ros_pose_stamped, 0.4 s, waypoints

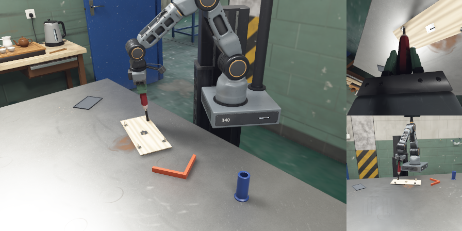R 60 -401 957, -19 8 -98, 98 -5 -20, 28. Base. Camera 1313 -375 1477, -88 8 -47, 9 100 -2
pose: {position: {x: 0.0604, y: -0.4013, z: 0.9572}, orientation: {x: -0.722, y: -0.684, z: 0.041, w: 0.097}}
gripper: {position: 0.0284}
base: {forward: 0.0000, left: 0.0000, turn_left: 0.000}

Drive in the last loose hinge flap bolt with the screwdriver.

pose: {position: {x: 0.0953, y: -0.4147, z: 0.9467}, orientation: {x: -0.710, y: -0.677, z: 0.074, w: 0.179}}
gripper: {position: 0.0000}
base: {forward: 0.0004, left: 0.0000, turn_left: -0.001}
